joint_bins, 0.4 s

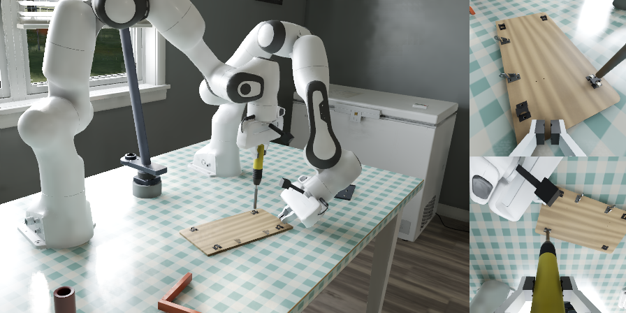R joints 29 13 27 123 -9 46 62, 376 107 209, 0 -1 -100, 0 -100 1, 29. L joints 3 38 14 121 46 57 28, 479 111 23, -50 -60 -63, -77 64 0, 7. Camera 1085 -1031 635, -55 78 -31, 81 59 5

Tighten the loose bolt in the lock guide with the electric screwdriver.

130 133 127 123 125 129 130 0 128 128 128 128 128 128 128 28
